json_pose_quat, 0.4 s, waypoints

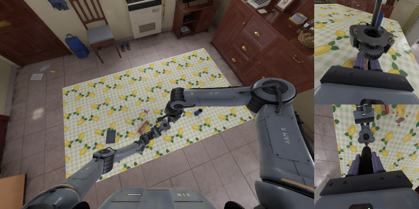R 389 -91 284, 0 0 -100, 78 63 0, 32. L 372 -66 51, 54 -79 -28, -82 -57 0, 15. Base. Head 0 69. Camera 216 0 984, 36 0 -93, 0 -100 0
{"right": {"position": [0.389, -0.091, 0.284], "rotation": [0.002, -0.431, -0.902, 0.000], "gripper": 0.032}, "left": {"position": [0.372, -0.066, 0.051], "rotation": [0.278, 0.710, -0.372, 0.530], "gripper": 0.015}, "base": [0.000, 0.000, 0.000], "head": [0.000, 1.200]}

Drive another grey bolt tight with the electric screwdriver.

{"right": {"position": [0.388, -0.091, 0.284], "rotation": [0.002, -0.432, -0.902, 0.001], "gripper": 0.000}, "left": {"position": [0.372, -0.065, 0.048], "rotation": [0.276, 0.713, -0.372, 0.526], "gripper": 0.000}, "head": [-0.002, 1.200]}
